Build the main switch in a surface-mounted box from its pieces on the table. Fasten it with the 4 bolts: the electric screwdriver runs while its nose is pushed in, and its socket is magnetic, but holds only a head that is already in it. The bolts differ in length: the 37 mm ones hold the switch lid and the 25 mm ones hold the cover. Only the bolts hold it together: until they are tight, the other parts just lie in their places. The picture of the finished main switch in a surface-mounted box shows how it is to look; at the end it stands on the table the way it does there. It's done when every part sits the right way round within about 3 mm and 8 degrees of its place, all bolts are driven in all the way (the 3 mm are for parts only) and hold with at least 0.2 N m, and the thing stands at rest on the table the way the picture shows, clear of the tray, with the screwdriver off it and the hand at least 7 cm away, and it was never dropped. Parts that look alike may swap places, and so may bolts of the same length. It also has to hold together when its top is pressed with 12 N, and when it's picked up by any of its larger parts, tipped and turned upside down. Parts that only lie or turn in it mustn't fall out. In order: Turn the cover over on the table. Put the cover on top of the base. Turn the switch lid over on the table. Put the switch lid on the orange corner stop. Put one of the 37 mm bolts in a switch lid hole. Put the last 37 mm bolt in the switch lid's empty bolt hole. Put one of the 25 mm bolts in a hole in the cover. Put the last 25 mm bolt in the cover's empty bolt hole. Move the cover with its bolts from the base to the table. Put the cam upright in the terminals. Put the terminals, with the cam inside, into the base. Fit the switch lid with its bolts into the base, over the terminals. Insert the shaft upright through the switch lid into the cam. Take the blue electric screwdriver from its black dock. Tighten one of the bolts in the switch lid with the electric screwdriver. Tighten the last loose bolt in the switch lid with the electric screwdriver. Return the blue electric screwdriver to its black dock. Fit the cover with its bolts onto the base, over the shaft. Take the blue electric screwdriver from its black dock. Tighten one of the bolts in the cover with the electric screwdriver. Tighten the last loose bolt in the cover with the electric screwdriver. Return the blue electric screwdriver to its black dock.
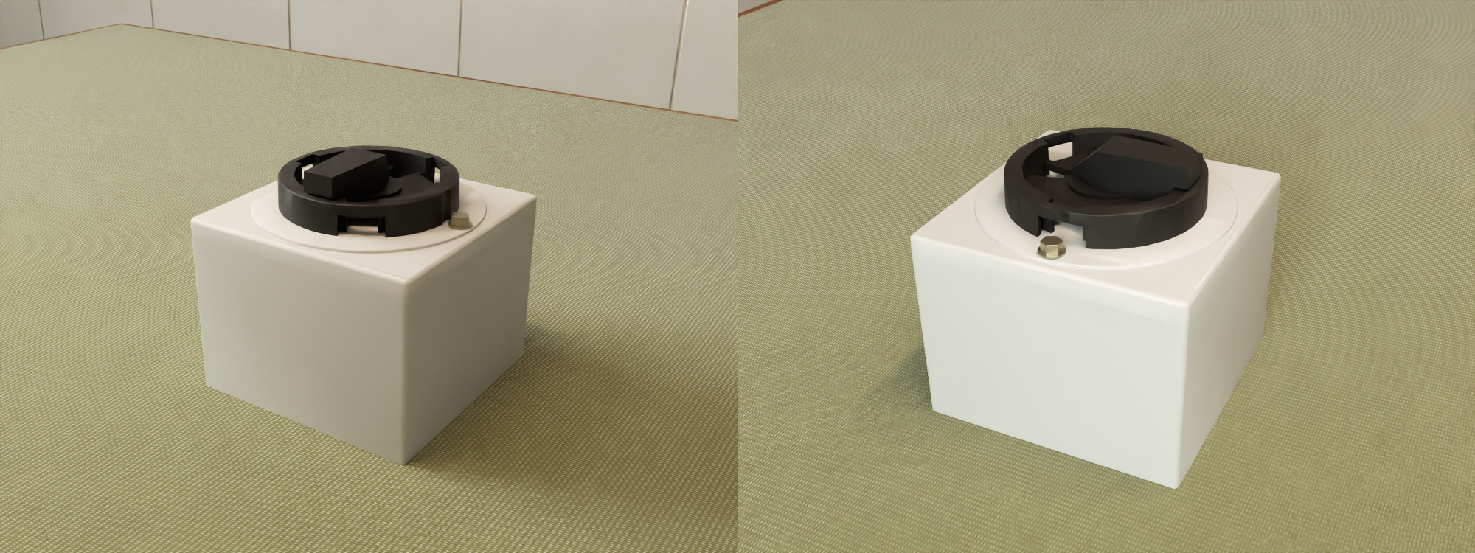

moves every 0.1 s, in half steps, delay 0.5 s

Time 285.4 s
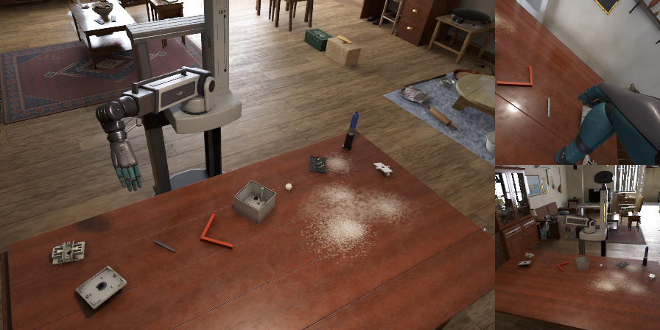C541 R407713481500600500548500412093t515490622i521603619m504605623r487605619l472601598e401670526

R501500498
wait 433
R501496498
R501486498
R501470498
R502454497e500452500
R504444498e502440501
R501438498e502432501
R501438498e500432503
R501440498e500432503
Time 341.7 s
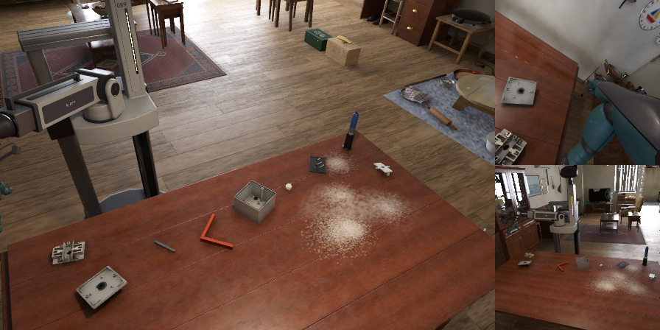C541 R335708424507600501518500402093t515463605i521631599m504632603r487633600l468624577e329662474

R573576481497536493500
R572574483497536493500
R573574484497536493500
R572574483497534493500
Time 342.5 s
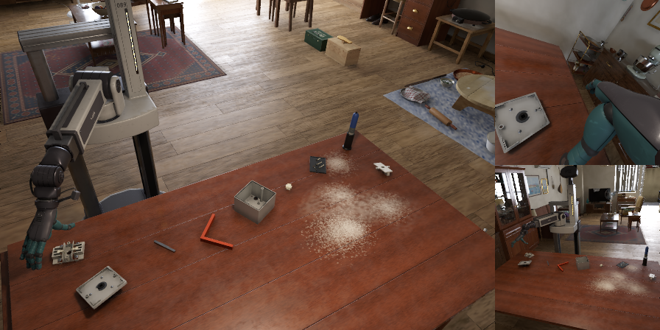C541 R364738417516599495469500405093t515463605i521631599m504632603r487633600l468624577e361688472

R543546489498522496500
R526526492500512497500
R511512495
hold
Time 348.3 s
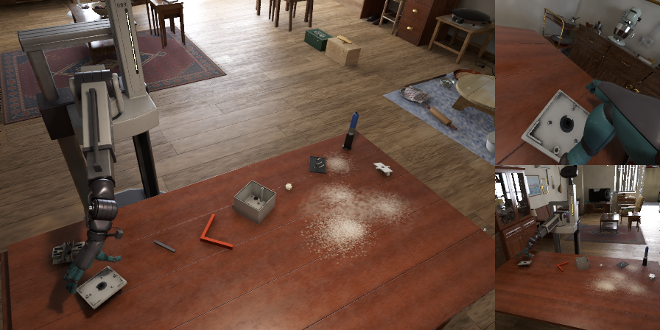C541 R387766411519597484435500424093t515463605i521631599m504632603r487633600l468624577e385711465

R504516495
hold
hold
hold
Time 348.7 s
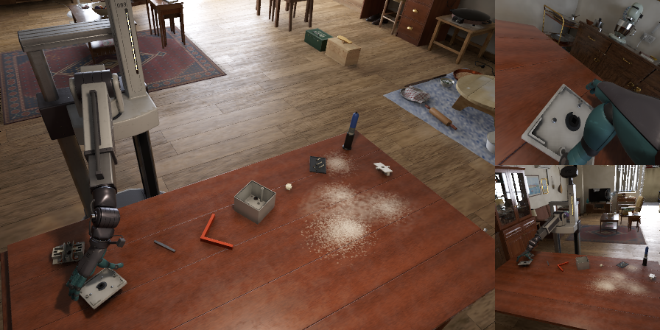C541 R387772410519597484435500424093t515463605i521631599m504632603r487633600l468624577e386717464

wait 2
Rt500502501i500496503m500497503r500496503l501498503
Rt500506504i500493506m500493506r500492507l502495507
Rt500509507i500490509m500490509r500489509l503493509
Rt500509508i500489509m500489509r500489509l503491510
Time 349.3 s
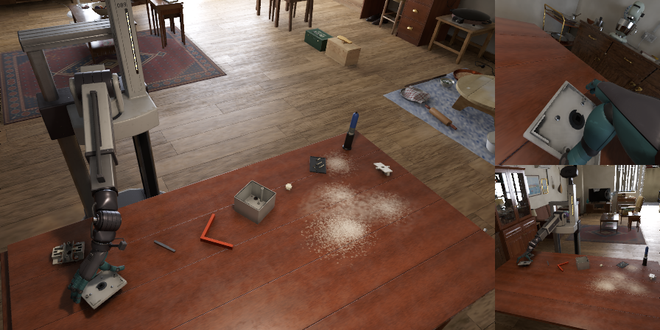C541 R388774409519597484435500424093t515463605i521630600m504632603r487632600l468624577e387718463

Rt500509507i500499501m500499501r500495504l501496504
Rt500504503i500498501m500498501r500496503l501496504
Rt500503502i500499500m500499500r500496503l500497503
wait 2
Ri500499501r500499500l500500499
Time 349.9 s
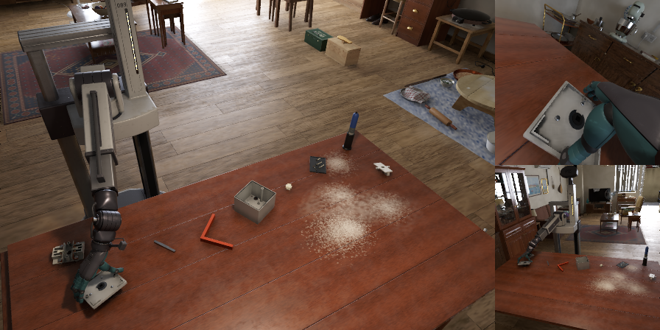C541 R388774409519597484435500424093t515472612i521619609m504621613r487621610l471615587e387718463

Rt500501501i500499501m500499501l500501499
Rt500502501i500499501
Ri500499501m500499501r500501500
Rt500502501i500499501m500499501l500497503
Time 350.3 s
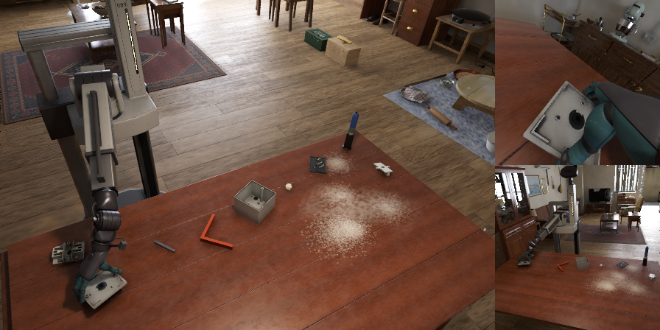C541 R388774409519597484435500424093t515476616i521618609m504620613r487617612l471612591e387718463

Rt500502501i500498501m500499501
Rm500499501r500498501
Rt500503501m500499501l500498501
hold
Rt500504501i500498501m500499500
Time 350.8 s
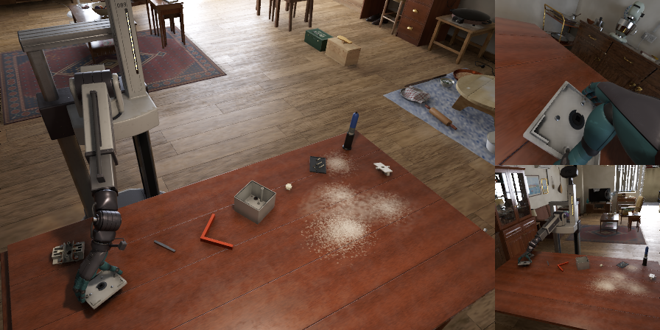C541 R388774409519597484435500424093t515477616i521617610m504619614r487618612l471612590e387718463

Rt500506503i500497502m500498501
Rt500506503m500498500
Rt500507503i500496502m500498501l500500501
R500502500500502500500i500496502
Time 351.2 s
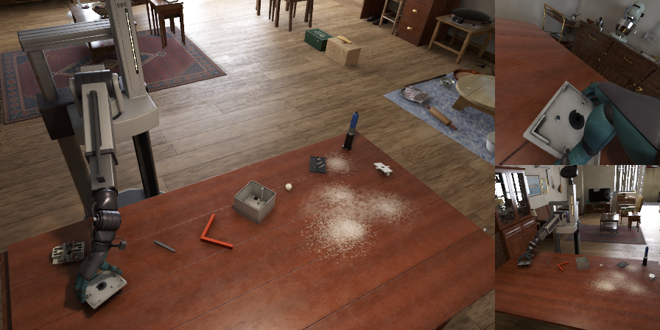C541 R388774409519597484435500424093t515478616i521617610m504618615r487617612l471609593e387718463

Rr500498501
R498502499500500500500t500507502i500495502m500498501l500499501
Rm500497501
Rt499507502
R501502498
Rt498507503m500498501
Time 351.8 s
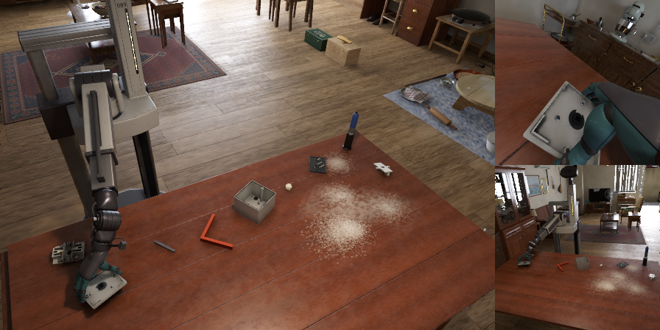C541 R388774409519597483434500425093t515479617i521616611m504617615r487617612l471609594e387718463

R501500498500496500500
R500498497500490500500
R500498497500482500500
R500500497500472500500t500507503
R500500497500466500500i500496502
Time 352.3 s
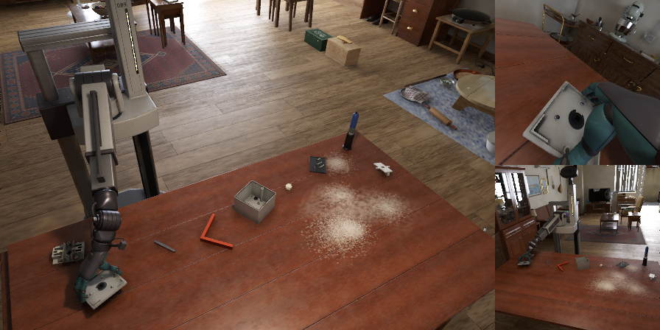C541 R388774409519597483435500424093t515479616i521616611m504617615r487617613l471608594e387719463

R498500499500464500500
R500500497501464498500t501507502
R500500497501464498500
R500500497500464500500
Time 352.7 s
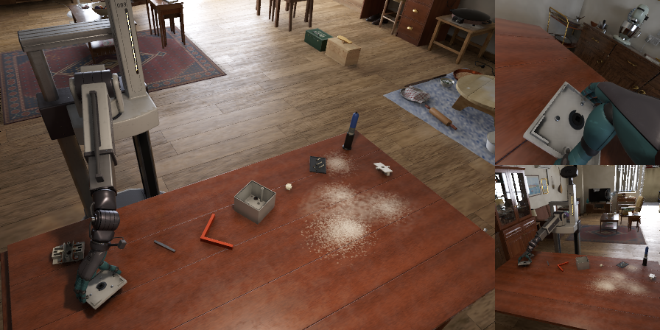C541 R388774409520597485442499418093t514479617i521615611m504617616r487617613l471608594e383718464

R500502497500464500500
R500502497500466500500t499506503r501497501
R500502497500464500500i500497502
R500502497501464498500
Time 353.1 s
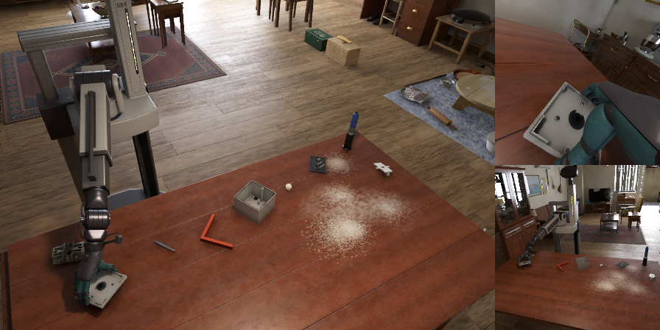C541 R387774409523597492468500405093t515480617i521615611m504617616r487617612l471608594e376718463

R500502497501464498500t499507502r500499501
R500502497500464500500t499508502m501496501l500499501
R501504496500464500500r500498501
R501504496500468500500r500496502
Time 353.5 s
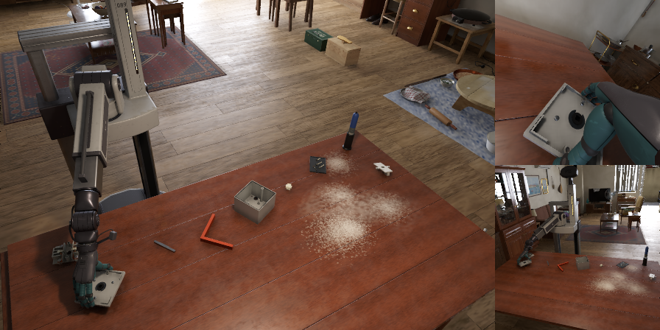C541 R387774409524597497490499400093t515480617i521615612m504617616r488617612l471608594e370718461

R502504497501474498500r500495502
R501504498501482498500r500497502
hold
hold
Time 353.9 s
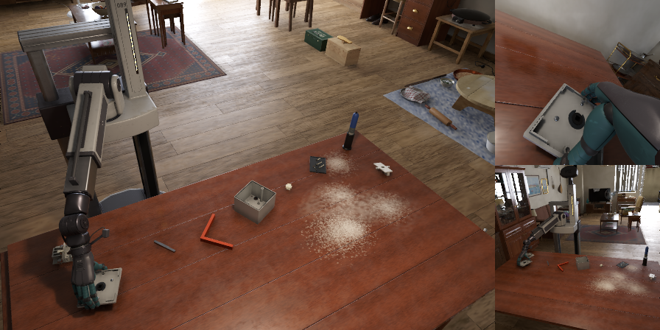C541 R387774409524597503516499401093t515480617i521615612m504617616r488618612l471607595e364718457

Rr500495502
Rt500508503r500494503
Rm500497502
Rt500505502i500499500m500498501r500497502
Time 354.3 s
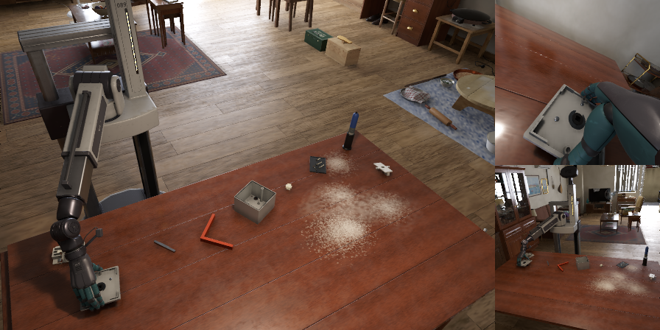C541 R387774409524597507533499405093t515480616i521615612m504617616r488617613l471607595e361719453

R503506500t499502500m500499500r500499500
Rt499500500i500501500m500500499r500500499
Rt499499500i500501500m500501499r500501499l500501499
Rt498498499i500501499m500501499
Rt498498499i500501499m500501499r500501499l500502498
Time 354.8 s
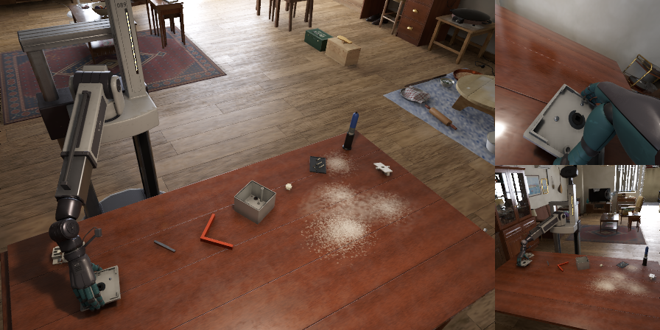C541 R387774409524597507533499405093t515480616i521614612m504617616r487617613l471607595e361719453

Rt498495498i500503497m500503497r500503497l500504497
Rt500492495i500507494m500507495r500507495l500507494
Rt501490489i500510491m500509492r501507494l499510491
Rt503490491m500508493r500507494l498511489
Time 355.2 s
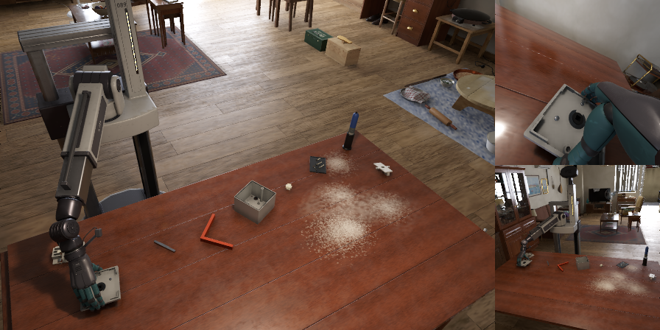C541 R387774409524597507533499405093t515479616i521616611m504619615r487619611l471607595e361719453

Rt507491493m500504496r500505495
Rl499504495
Rl499502497
hold
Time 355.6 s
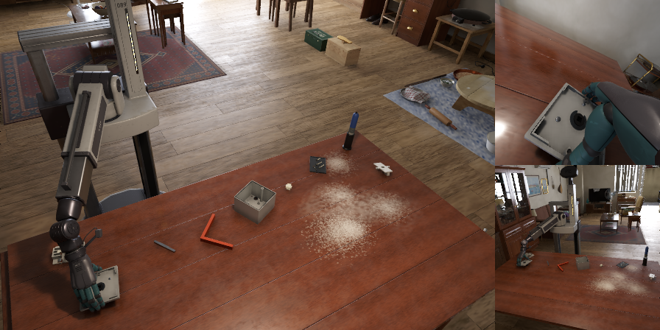C541 R387775409524597508533499405093t508474614i521623606m504625610r487625607l471614589e361719453

hold
hold
hold
hold
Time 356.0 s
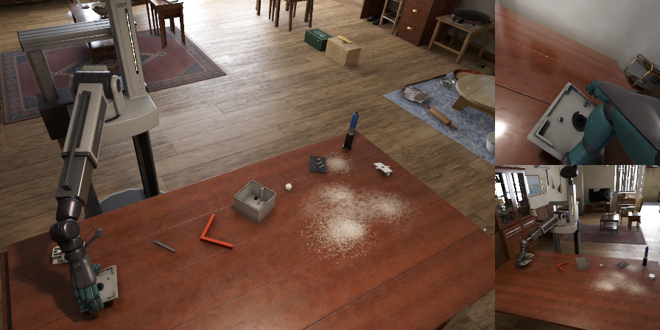C541 R387775409524597508533499405093t515465607i521627601m504629606r487629602l469622579e361719453

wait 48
R500496500
R500488500
R500474500500500503500
R500460497
R500456497
R498466499
R500482500
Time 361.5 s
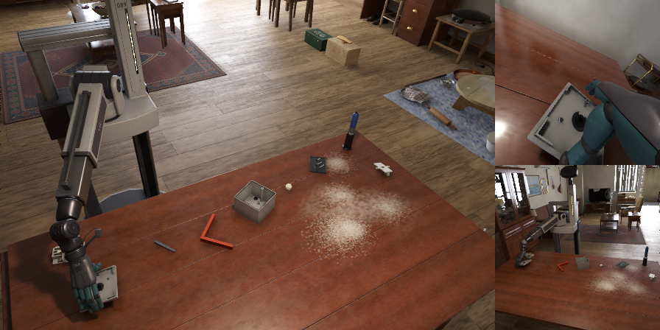C541 R387773409524597508532499405093t515465607i521627601m504629606r487629602l469622579e361718454

R501492498
hold
hold
hold
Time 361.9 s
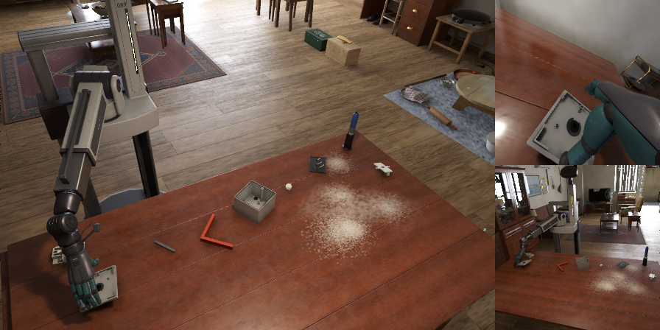C541 R387765409523597508533500405093t515465607i521627601m504629606r487629602l469622579e362711454

hold
Ri500500501
Rt500503504i500496505m500498502r500497502l500500501
Rt500510510i501488511m501492508r499475512l500492509
Rt501518513i502482514m502486512r500432508l504458524
Rt501521511i502481512m502485512r503414485l509426512
Rm502484510r504430469l512422485
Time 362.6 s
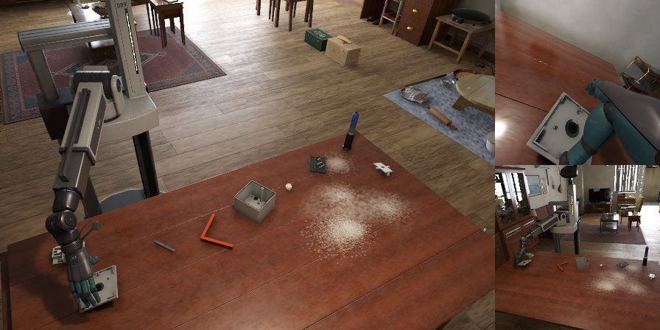C541 R387764409523597508533500405093t515465607i521627602m504629606r487629602l469622579e362710454

Rt500509503i501493504m501489506r504465470l509450473
Rt502503501l505480475
Rt501501499m500497501r501498496l502495489
Rt499500499r500499497l502498495
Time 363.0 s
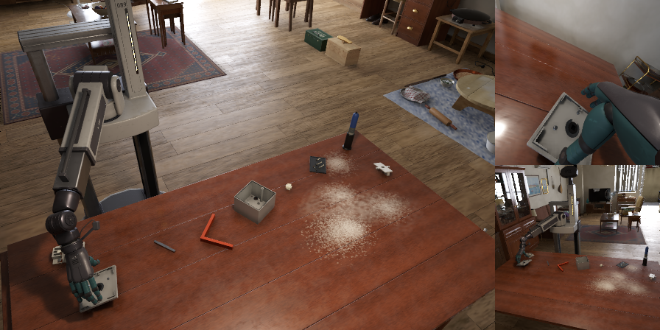C541 R387764409523597508533500405093t516480619i523611615m505617617r487568613l472584603e362710454

Rr500498495l501499497
Rt498500500
hold
Rt499502500i500498500m500498500
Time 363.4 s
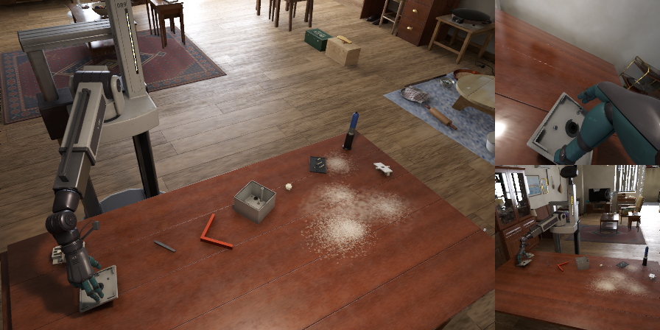C541 R387764409523597508533500405093t517490622i524604619m506606623r491533583l481533574e362710454

R502494501497508500500t500505501i500498501l501500500
R505486504494516501500t500511502i500496501m500495501r501499497l501500498
R509478504492524501500t501521502i499491503m500489502r501499496l501499496
R511474505489530502500t500522501i499490502m500488501r500499496l501499496
R513474507488532503500t501526498i499488502m500486500r500499496l501499496
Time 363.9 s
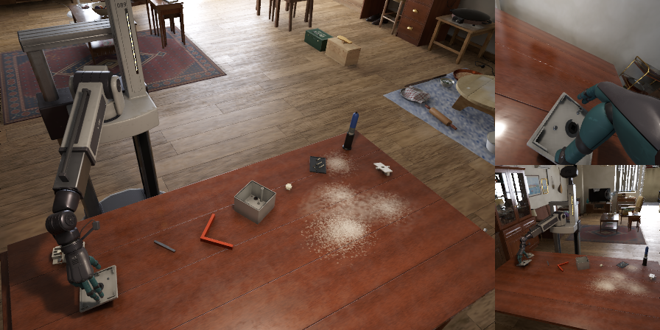C541 R387764409523597508533500405093t515490622i524604619m506605623r491532579l482532570e362710454

R513478507486534505500t501523495i499485502m500484498r500499496l502500496
R514480505486534505500t499487498i501500500m500501499r500501503l500500504
R514484505486534505500t499482500i501502500m500503499r500501503l499500505
R514486505488536506500t499481501l499500504
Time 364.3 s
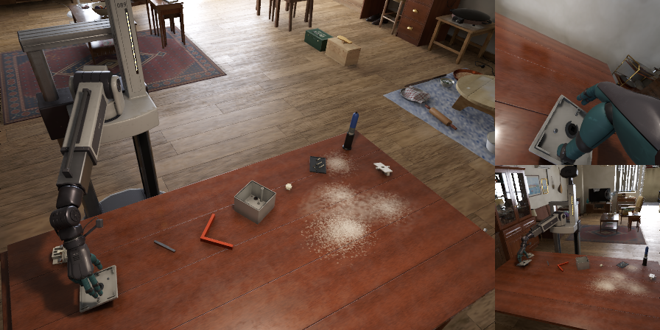C541 R388761409523597500520496402077t516505624i524597621m506597624r492531576l482532567e366707461

R514488505490536507500t500494500i500498501m500498500r500500501l499501503
R514490505489536509500i500496501m500499500r500500501
R514492505489536509500t500506500i500493501m500496500r500500499l500501501
R515492503489534509500t501517498i499490500m500492499r500499496l501500498
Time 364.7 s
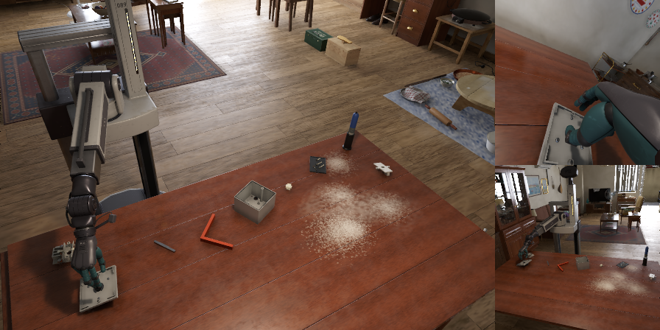C541 R391756410518597484493485401061t515512622i523588623m506588623r492531577l483531567e375705469

R516494502489536512500t501520498i499490500m500490499l502499496
R515496503491536513500t502525495i499487499m500487498r500499496
R513498502492536511500t501519495i500489498m500489498r500499496l502500496
R513500502492536511500t501513496i500489498m500490498r500499496l502500496
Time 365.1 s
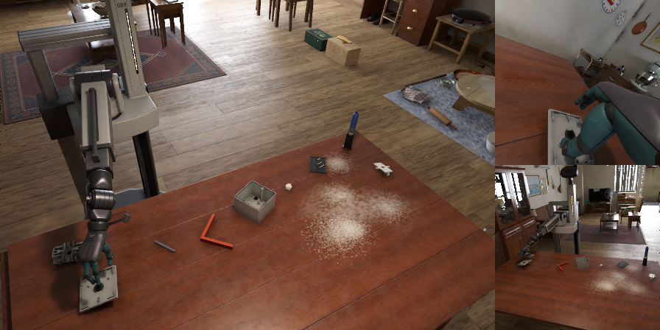C541 R393753411509596474472478407066t515506622i524587623m506588623r492531578l482532570e387706474

R514500501493536513500t500501500i500495499m500495500r500499496l501500496
R514502501495536514500t498482505i501508501m500505502r499502504l500500503
R514504501495536514500r499502507
R516506502498536513500m500506502
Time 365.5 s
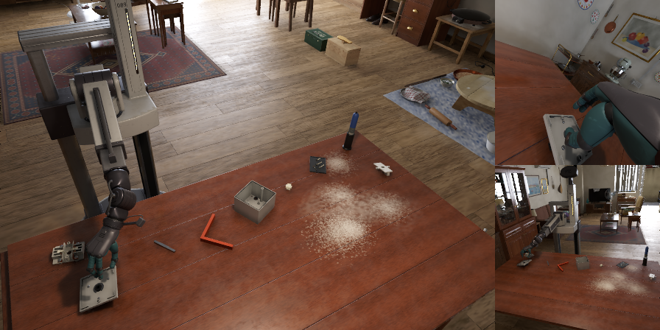C541 R396752412494594466452468419029t517530619i523573623m506576621r492530574l483531566e400708475

R516508502498536513500r500501503l500500503
R514510501498536513500l499502505
R514512501499536514500
R513518499501536516500l499501502
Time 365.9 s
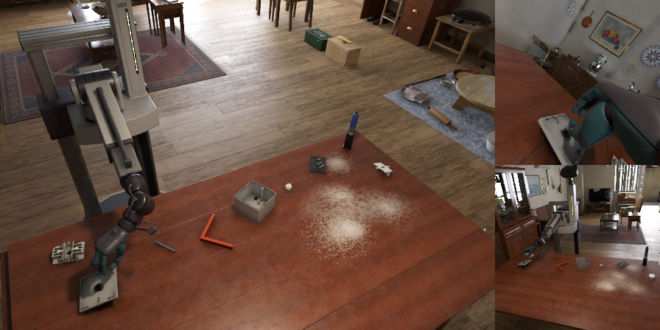C541 R398751413477591465436459435027t516529620i523570622m506572622r491530573l483531564e414712470

R513522499502534514500l500500501
R510520500502528511500
R508516499501522508500
hold
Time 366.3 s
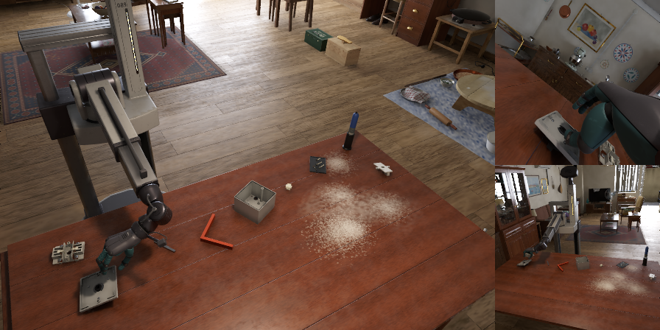C541 R401753413461587470426451455041t515519622i524576623m506576623r491532578l483532569e427717463

R501504498502504501500
hold
hold
hold
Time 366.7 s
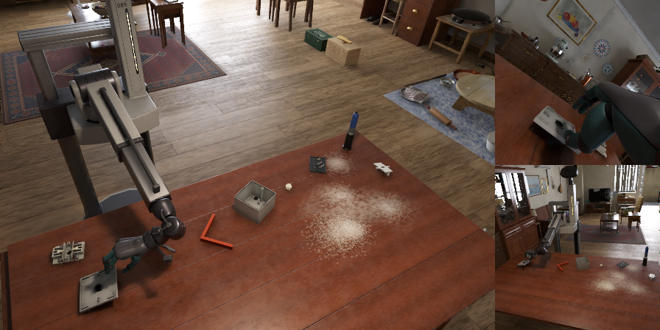C541 R403756414447583480422444472042t515519622i524576623m506576623r491532579l482532570e436724454

hold
hold
hold
hold
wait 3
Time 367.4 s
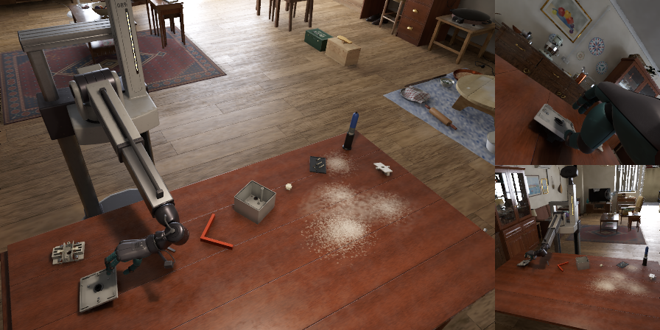C541 R403757414446582482422443474042t515519622i524576623m506576623r491532579l482532570e437724453

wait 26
R498502499t500502500i500498500m500498500
R496512499t500504499r500499498l500500499
R492524497t500505499m500497499r500499496l501500497
R489536495t500505499i500498500l501499497
R487544493t500499501i500501500m500501500r500500501l500501502
R489544495i500501500m500501501r500500502l500501502
R487540493i500501500
R483530493l500500502
R481516492
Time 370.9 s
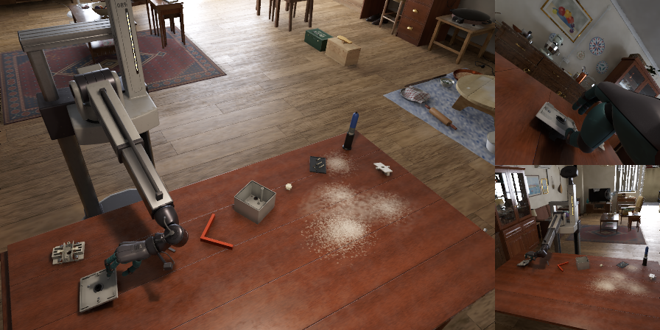C541 R402761414446582482422443474035t515523621i524574623m506573622r491531576l482532568e436728452

R479508492l500500501
R476500492
R480492493501500496500
R485482494503500492500t500503500i500499500m500497500
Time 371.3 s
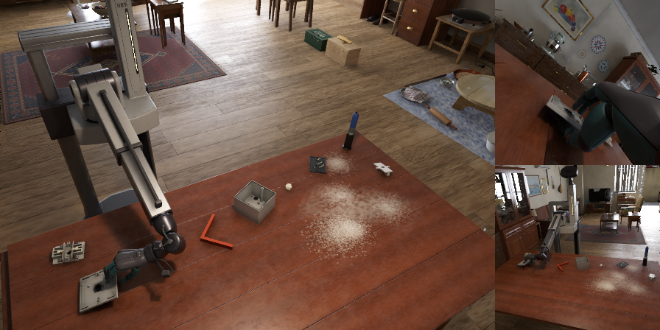C541 R399770412445582482422443474038t515521622i524574623m506574623r491531578l482532570e434735451

R483476493504500488500t500503499m500498499r500500499
R479472492505500484500t501506499i500498500m500497499r500499497l501500498
R477472491507500480500i500499500r500499496l501499497
R477472491507500480500t500504499i500499500m500498500r500499496l501499496
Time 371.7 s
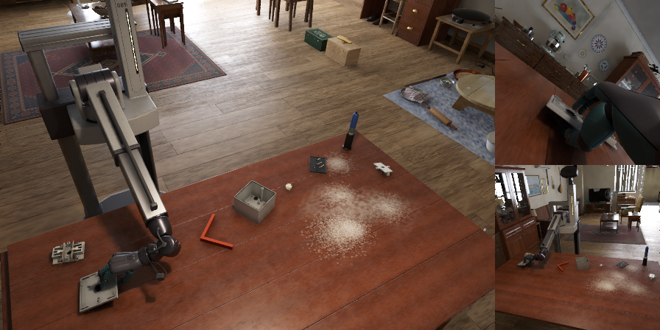C541 R395770411447583483421444474038t515521622i524574623m506574623r491531579l482532570e430735450

R474474491506500482500t500503499i500499500r500499496l501499497
R474476491506500482500i500498500m500498500r500499496l501500497
R473478490506500482500t500502500r500499496
R474478491506500482500t500502500r500500497
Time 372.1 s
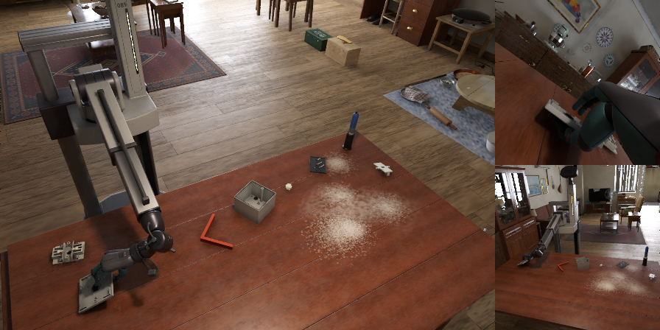C541 R391764409458590486415456472032t515525622i524573623m506571622r491530576l482531568e424725449

R471478492505500484500t500503500i500499500m500499500r500500497
R471480492505500484500i500499500m500499500l501500500
R471482489506500482500i500499500m500499500
R471486489507500480500t500502500i500498500m500498500
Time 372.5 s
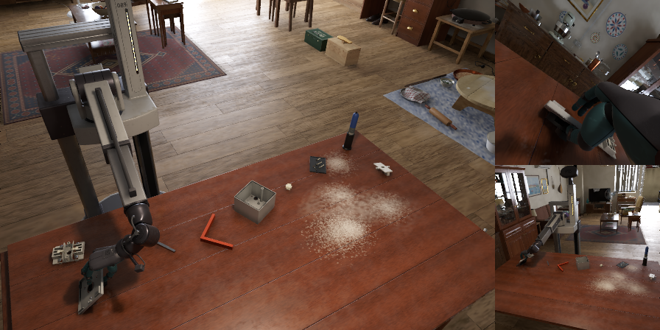C541 R386759408470595490410468470028t515527621i524571623m506569622r492529572l483531564e415715446

R467486488507500480500t500502500
R467486488507500480500t500503500
R467488488507500480500i500499500m500499500
R467490488505500479500i500498500m500498500
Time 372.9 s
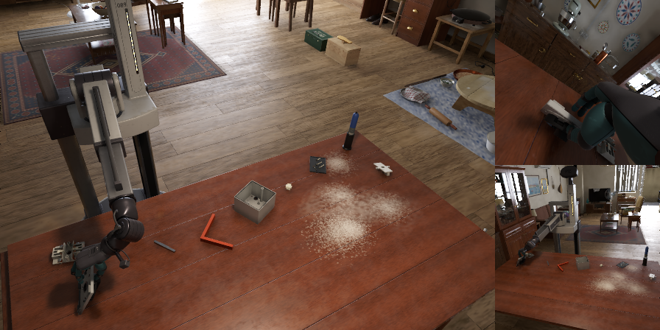C541 R381756406481598494407480469025t515528621i524570623m506568622r492530571l483531563e406707444

R467492488507500480500t500502500
R465494490506500482500t500502500i500498500m500498500
R467496488506500482500t500498500i500499500m500501500r499502507l499502507
R468498489507500480500
